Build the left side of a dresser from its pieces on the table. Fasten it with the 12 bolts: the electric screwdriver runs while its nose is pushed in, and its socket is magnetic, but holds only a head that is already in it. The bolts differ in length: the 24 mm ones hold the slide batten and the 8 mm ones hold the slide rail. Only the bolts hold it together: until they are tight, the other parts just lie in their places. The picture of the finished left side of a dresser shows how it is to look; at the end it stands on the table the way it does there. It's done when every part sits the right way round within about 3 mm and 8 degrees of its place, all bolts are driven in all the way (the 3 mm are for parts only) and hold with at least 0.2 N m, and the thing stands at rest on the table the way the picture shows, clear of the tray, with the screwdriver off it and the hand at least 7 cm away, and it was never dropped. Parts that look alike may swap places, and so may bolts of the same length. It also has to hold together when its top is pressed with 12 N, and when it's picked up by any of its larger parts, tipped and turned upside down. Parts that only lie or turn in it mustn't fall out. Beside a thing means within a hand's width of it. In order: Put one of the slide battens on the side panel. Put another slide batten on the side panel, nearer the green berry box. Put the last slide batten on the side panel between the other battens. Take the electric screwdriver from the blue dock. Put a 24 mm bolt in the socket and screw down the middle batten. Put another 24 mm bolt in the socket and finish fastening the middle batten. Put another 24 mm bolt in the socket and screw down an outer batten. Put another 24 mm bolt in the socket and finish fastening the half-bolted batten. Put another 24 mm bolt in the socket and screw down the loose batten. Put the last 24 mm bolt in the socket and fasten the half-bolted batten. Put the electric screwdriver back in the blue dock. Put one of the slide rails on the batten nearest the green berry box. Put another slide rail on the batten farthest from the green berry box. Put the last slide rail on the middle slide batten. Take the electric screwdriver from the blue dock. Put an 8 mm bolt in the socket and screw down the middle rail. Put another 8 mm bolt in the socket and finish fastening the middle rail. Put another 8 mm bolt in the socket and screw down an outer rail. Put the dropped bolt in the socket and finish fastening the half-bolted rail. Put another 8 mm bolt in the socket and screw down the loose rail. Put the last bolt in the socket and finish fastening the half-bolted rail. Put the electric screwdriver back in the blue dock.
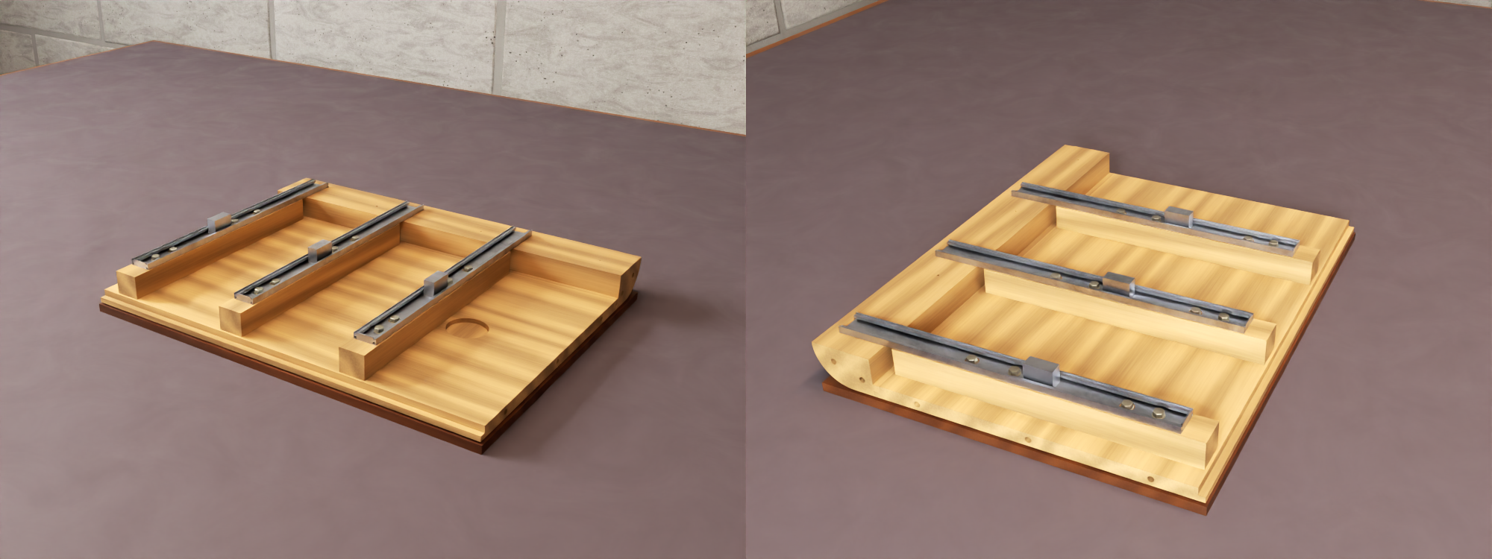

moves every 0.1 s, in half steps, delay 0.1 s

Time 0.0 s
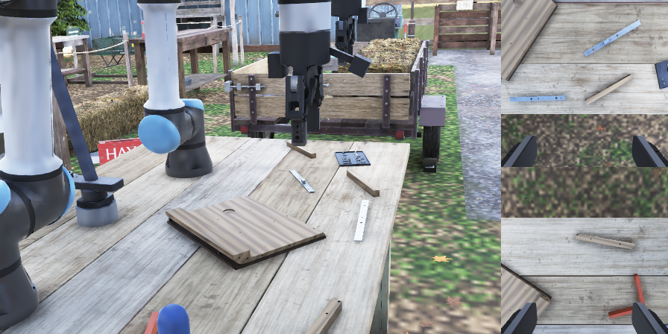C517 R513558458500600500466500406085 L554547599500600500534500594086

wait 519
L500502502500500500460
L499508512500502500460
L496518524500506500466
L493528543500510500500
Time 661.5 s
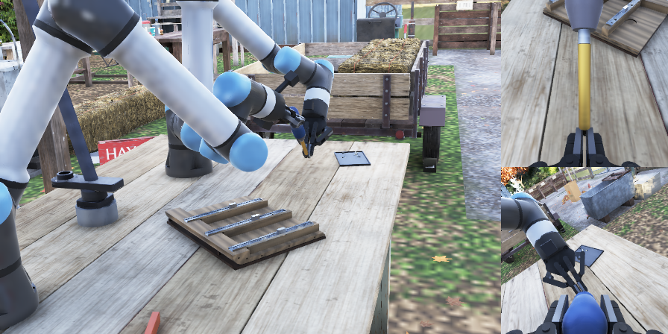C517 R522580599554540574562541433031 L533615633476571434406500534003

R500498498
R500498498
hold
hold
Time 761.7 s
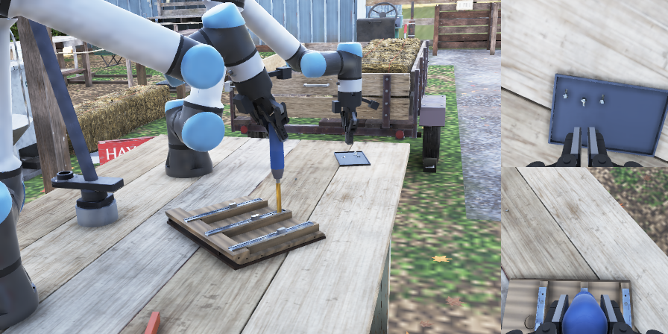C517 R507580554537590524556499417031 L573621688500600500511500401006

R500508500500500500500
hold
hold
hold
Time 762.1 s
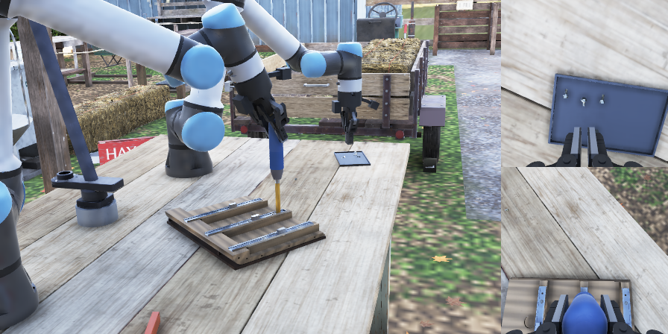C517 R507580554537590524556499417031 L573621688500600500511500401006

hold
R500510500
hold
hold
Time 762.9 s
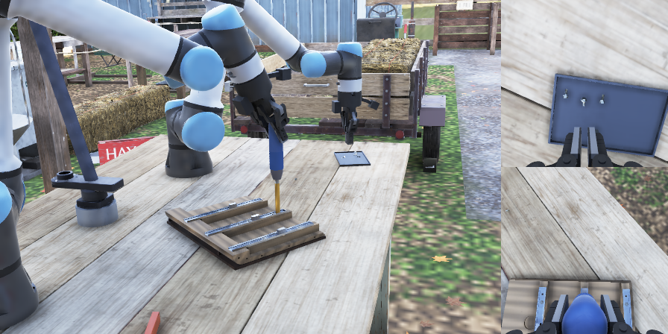C517 R507580554537590524556499417031 L573621688500600500511500401006

hold
R500510500
hold
hold
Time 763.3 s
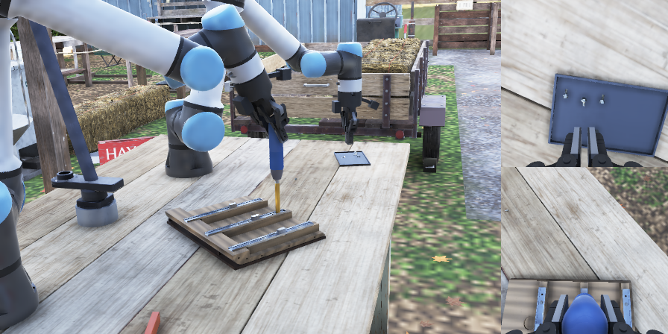C517 R507581554537590524556499417031 L573621688500600500511500401006

hold
hold
hold
hold
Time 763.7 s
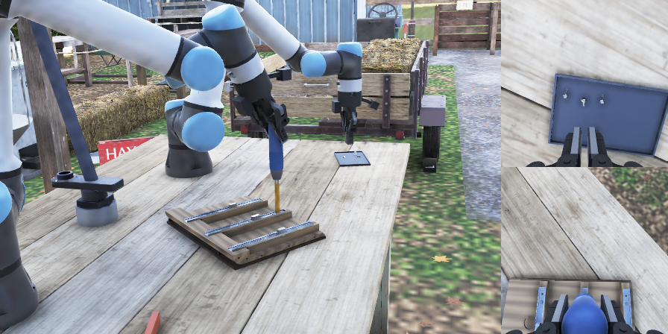C517 R507581554537590524556499417031 L573621688500600500511500401006

hold
hold
R498510498
R498512498
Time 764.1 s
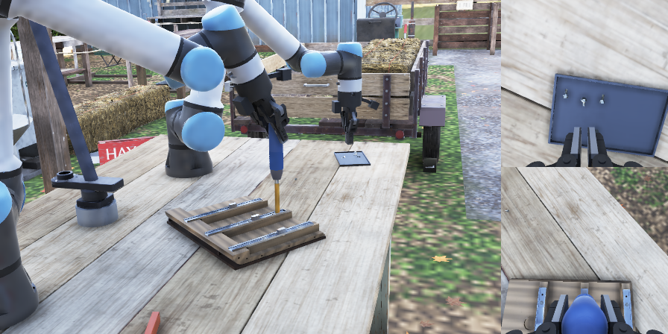C517 R508581554537590524556499417031 L573621688500600500511500401006

hold
R500508500
R500510500
hold
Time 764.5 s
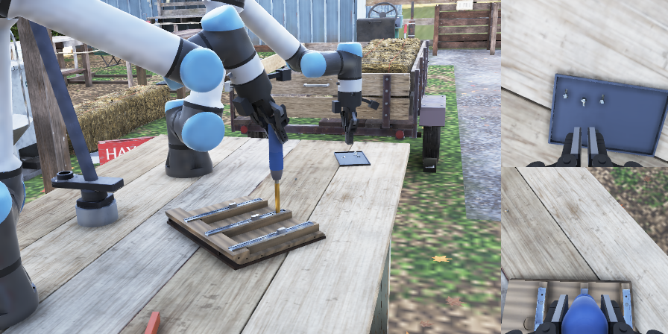C517 R507581554537590524556499417031 L573621688500600500511500401006

hold
hold
hold
hold
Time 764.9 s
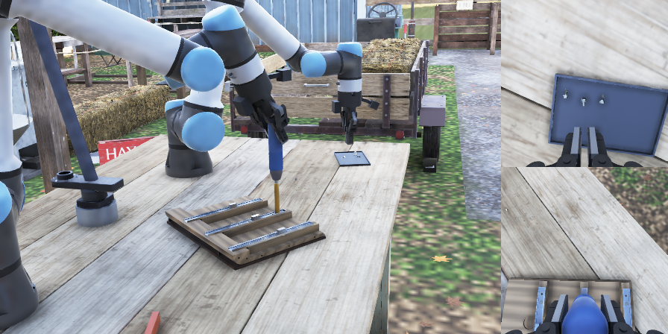C517 R508581554537590524556499417031 L573621688500600500511500401006

R500510500
hold
hold
hold
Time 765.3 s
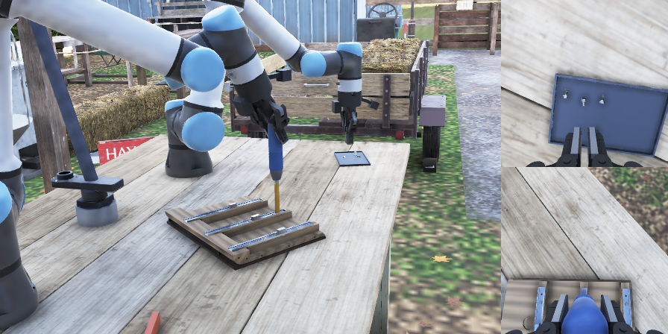C517 R507581554537590524556499417032 L573621688500600500511500401006

hold
hold
hold
hold
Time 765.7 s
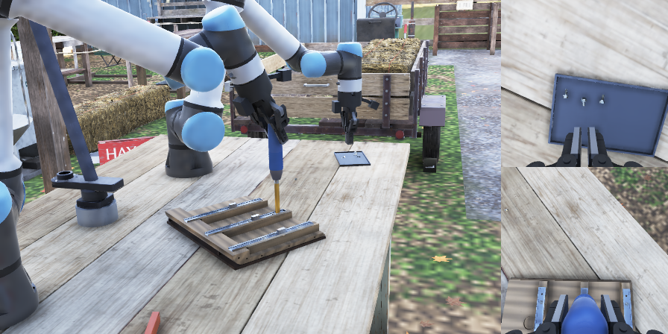C517 R507581554537590524556499417032 L573621688500600500511500401006

hold
R500510500
R498508500
R498508500
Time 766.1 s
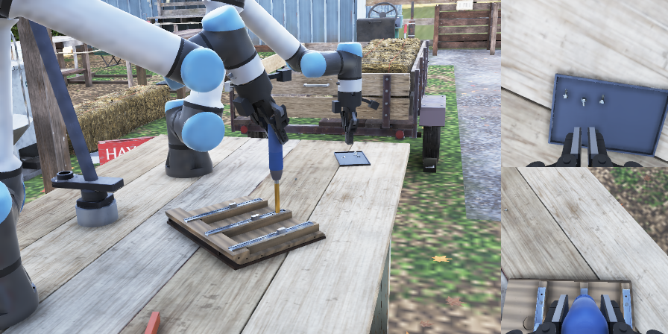C517 R508581554537590524556499417032 L573621688500600500511500401006

hold
R500510500
hold
hold
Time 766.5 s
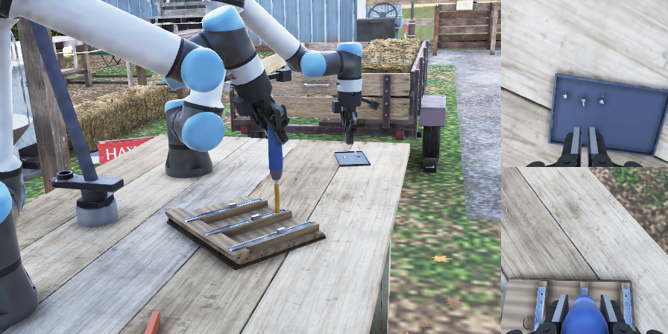C517 R507581554537590524556499417032 L573621688500600500511500401006

hold
hold
hold
hold
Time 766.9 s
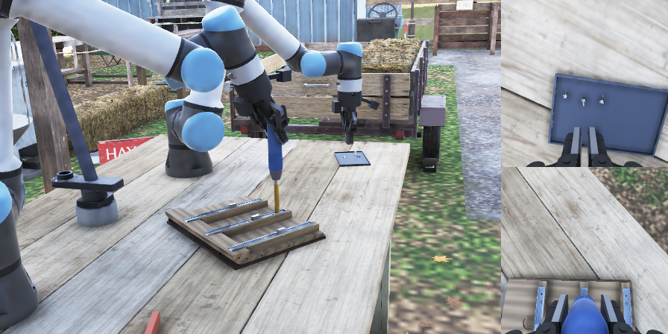C517 R507581554537590524556499417031 L573621688500600500511500401006

hold
hold
hold
hold
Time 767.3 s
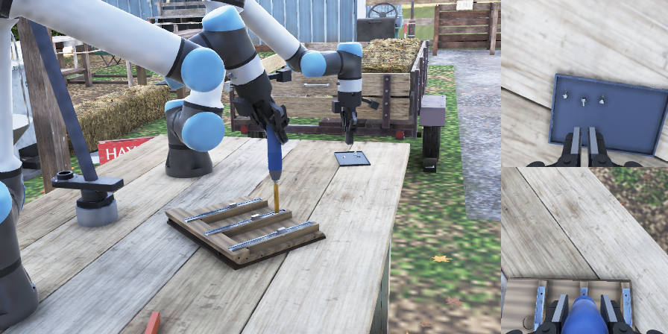C517 R507581554536590523556499417031 L573621688500600500511500401006

hold
hold
hold
hold
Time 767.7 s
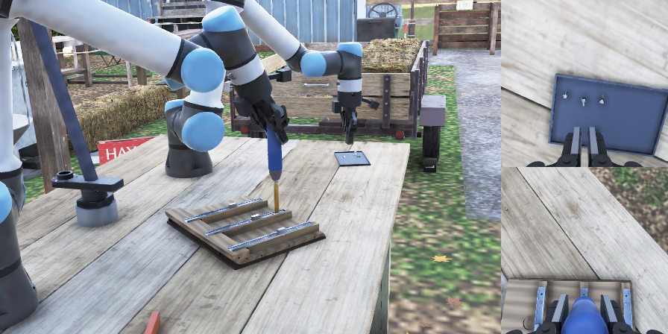C517 R507581554537590524556499417031 L573621688500600500511500401006

R500510500
hold
hold
hold
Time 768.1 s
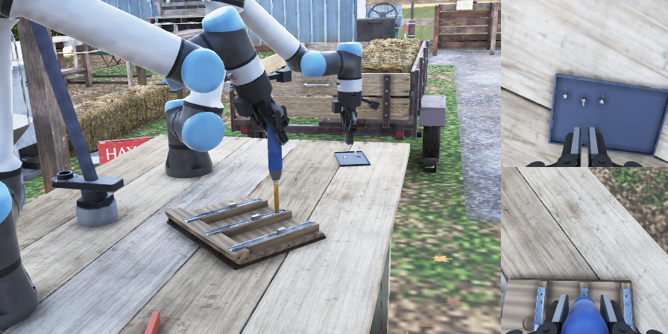C517 R508582554537590524556499417031 L573621688500600500511500401006

hold
hold
hold
hold
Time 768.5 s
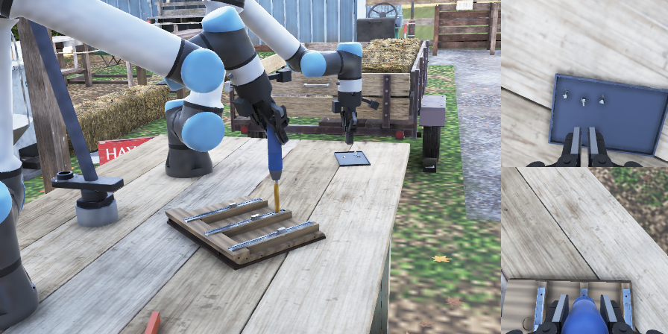C517 R507582554537590524556499417031 L573621688500600500511500401006

hold
R498510500
hold
hold
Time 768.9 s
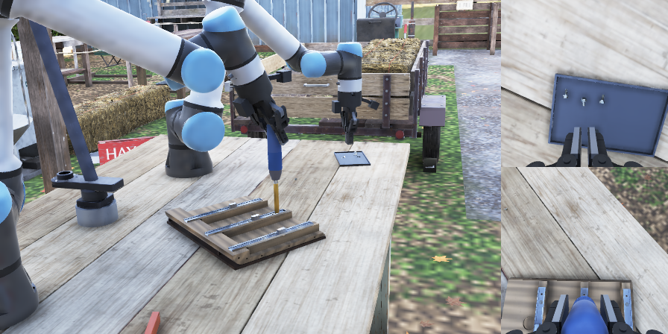C517 R507582554537590524556499417031 L573621688500600500511500401006

hold
hold
hold
hold
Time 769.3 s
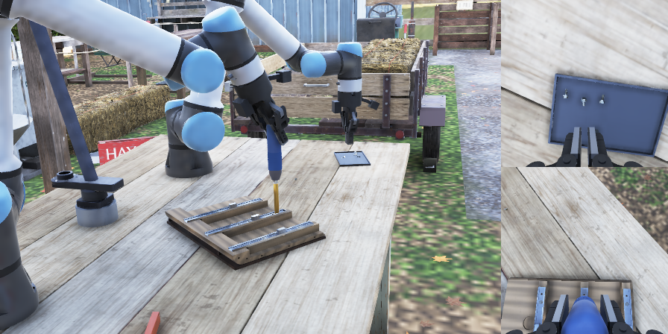C517 R507582554537590524556499417031 L573621688500600500511500401006

hold
hold
hold
hold
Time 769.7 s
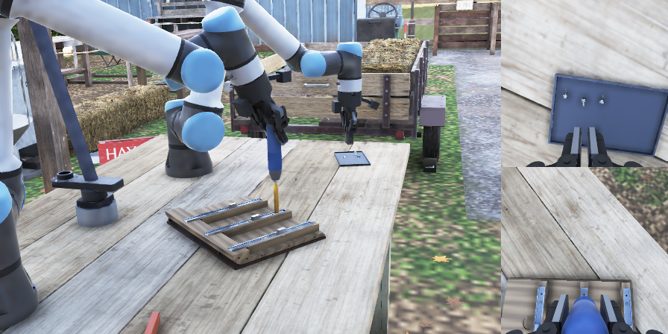C517 R507582554537590524556499417031 L573621688500600500511500401006

hold
hold
hold
hold
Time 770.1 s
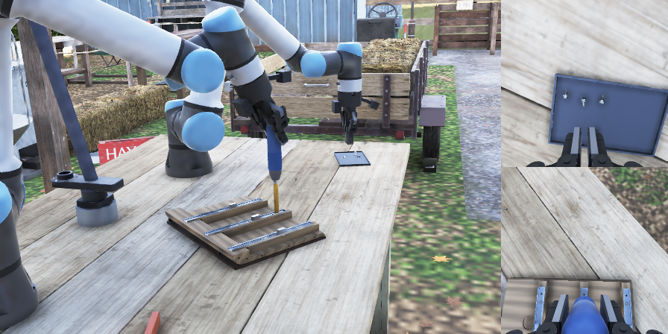C517 R507582554537590524556499417031 L573621688500600500511500401006

hold
hold
hold
hold
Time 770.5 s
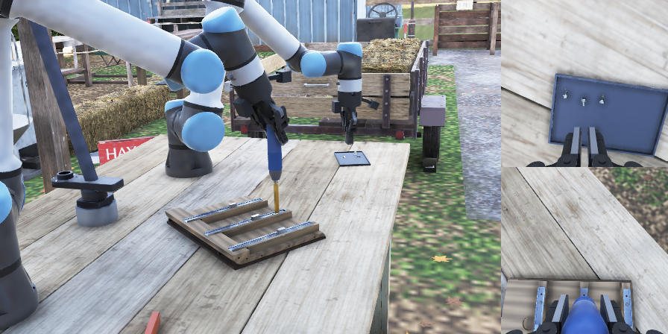C517 R507582554537590524556499417031 L573621688500600500511500401006

hold
hold
hold
hold
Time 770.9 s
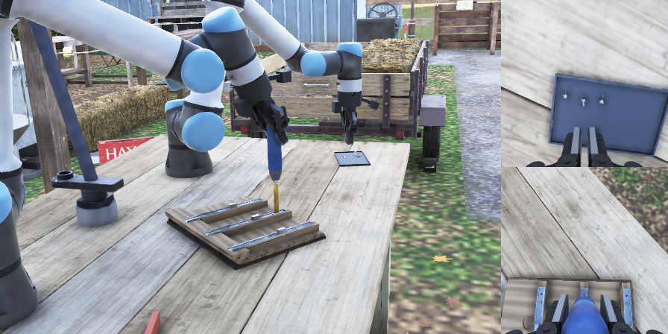C517 R507582554537590524556499417031 L573621688500600500511500401006

hold
hold
hold
R500510500
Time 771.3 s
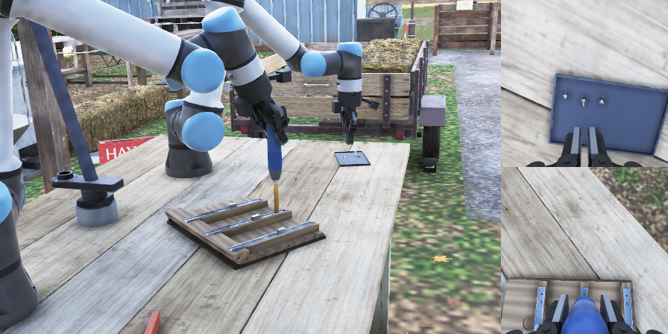C517 R507582554537590524556499417031 L573621688500600500511500401006

hold
hold
hold
hold
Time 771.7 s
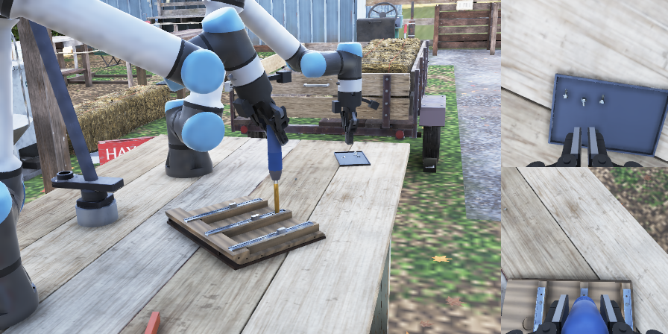C517 R507582554537590523556498417031 L573621688500600500511500401006

hold
hold
hold
hold
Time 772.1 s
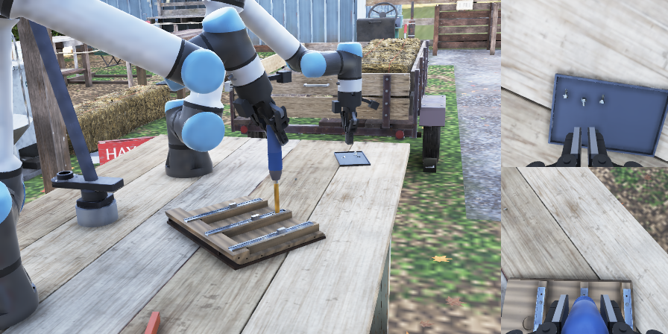C517 R507582554537590524556499417031 L573621688500600500511500401006

hold
hold
hold
hold
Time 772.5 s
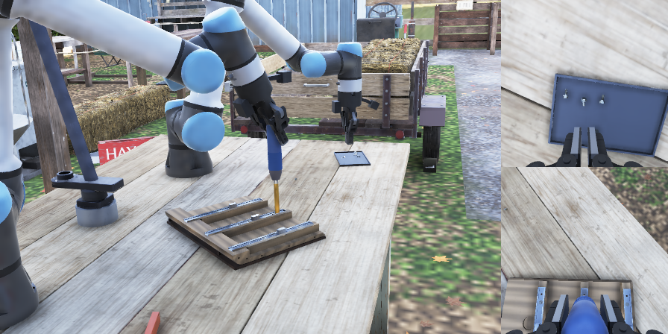C517 R507582554537590524556499417031 L573621688500600500511500401006

hold
hold
hold
hold
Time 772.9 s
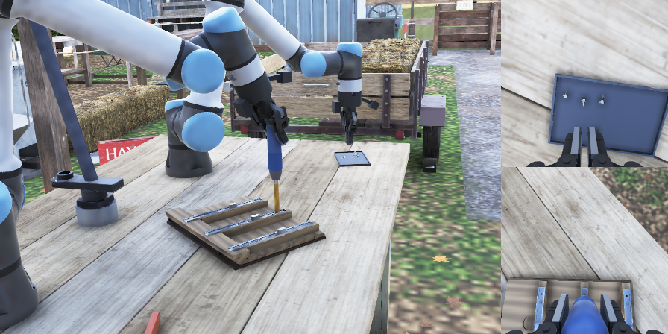C517 R507582554537590524556499417031 L573621688500600500511500401006

hold
hold
hold
hold
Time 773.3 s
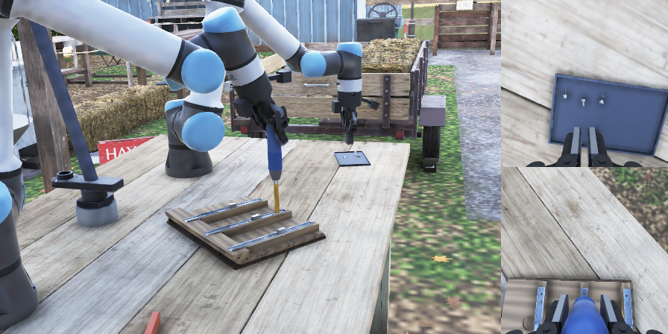C517 R507582554537590524556499417031 L573621688500600500511500401006

hold
hold
hold
hold
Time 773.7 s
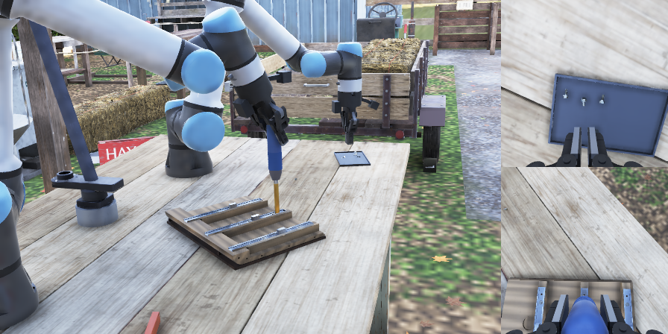C517 R507582554537590524556499417031 L573621688500600500511500401006

R500510498
hold
hold
hold
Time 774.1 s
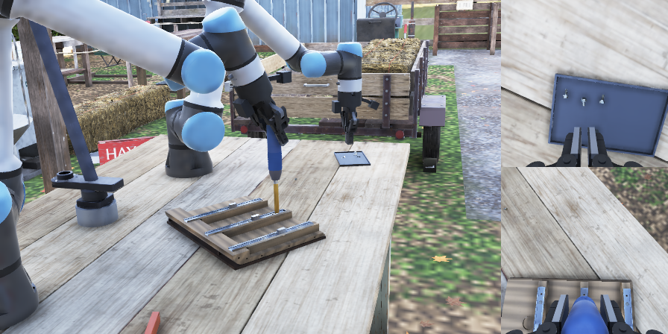C517 R507582554536590524556500417031 L573621688500600500511500401006

hold
hold
hold
hold
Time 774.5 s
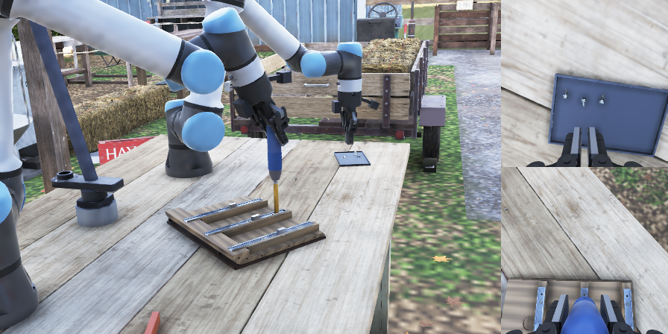C517 R507582554537590524556499417031 L573621688500600500511500401006

hold
hold
R498510500
hold
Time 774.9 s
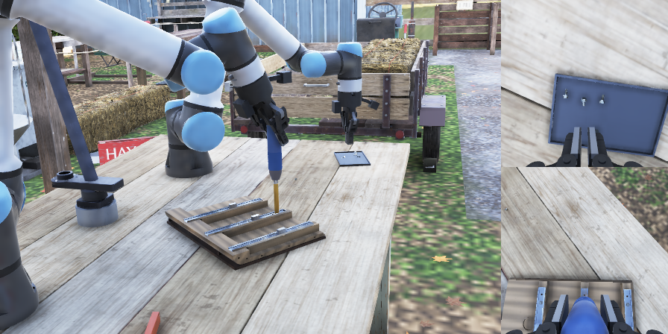C517 R507582554537590524556500417031 L573621688500600500511500401006

hold
hold
hold
hold
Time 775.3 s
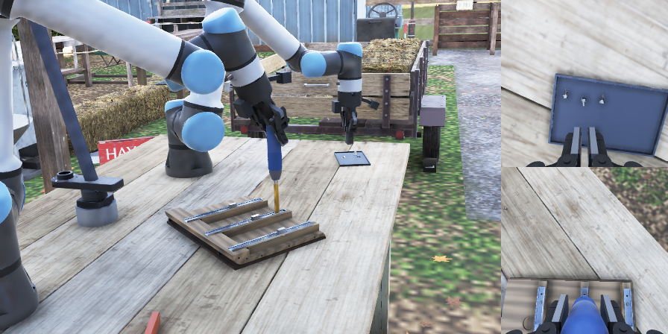C517 R507582554537590524556499417031 L573621688500600500511500401006

R500510498
hold
hold
hold
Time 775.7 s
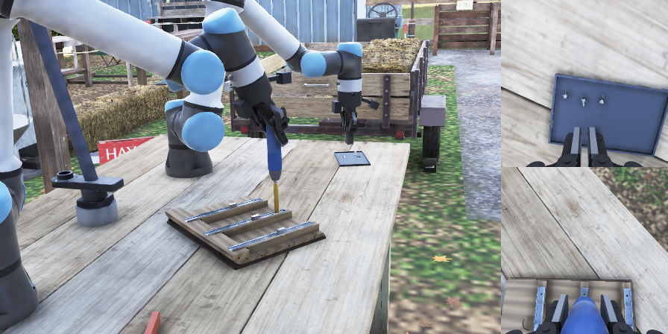C517 R507582554537590524556499417031 L573621688500600500511500401006

R500508500
hold
hold
hold
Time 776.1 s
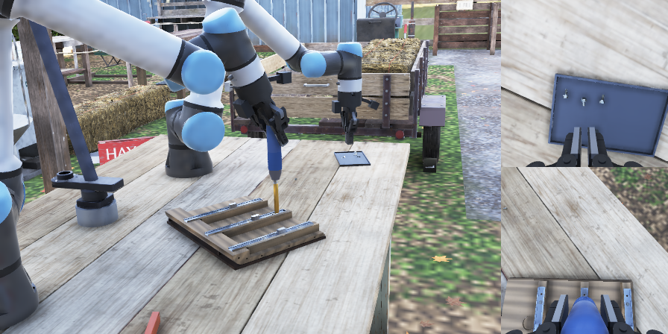C517 R507582554536590524556499417031 L573621688500600500511500401006

hold
R500510498
hold
hold
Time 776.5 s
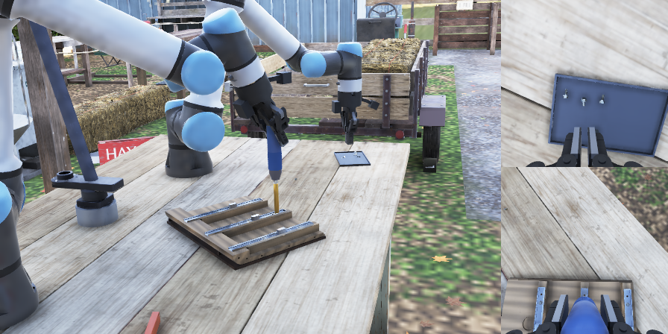C517 R507582554537590524556499417031 L573621688500600500511500401006

hold
hold
R498510500
hold
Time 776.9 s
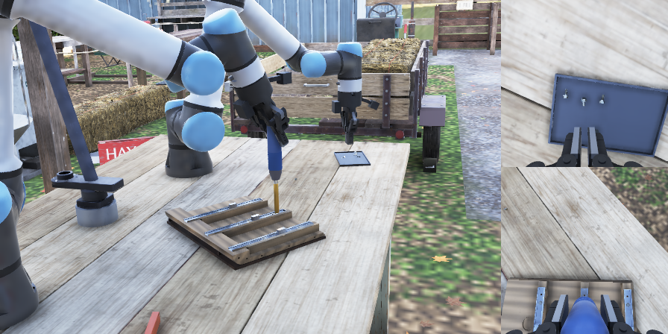C517 R508583554537590524556499417031 L573621688500600500511500401006

hold
hold
hold
hold
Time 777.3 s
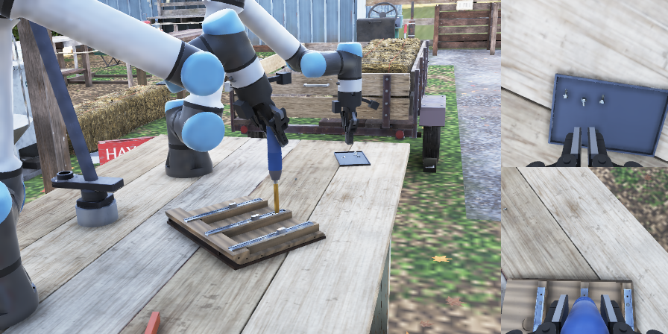C517 R507583554537590524556499417031 L573621688500600500511500401006

hold
hold
hold
R500510500
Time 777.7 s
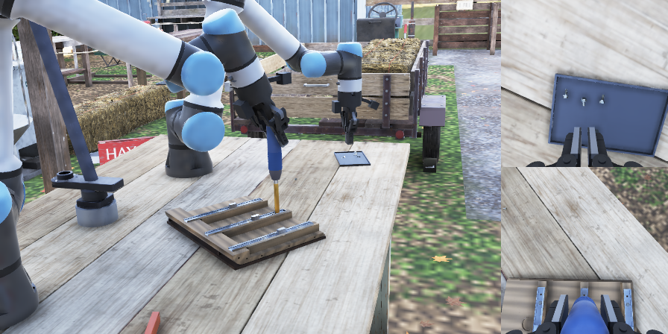C517 R507583554537590524556499417031 L573621688500600500511500401006

hold
hold
hold
hold
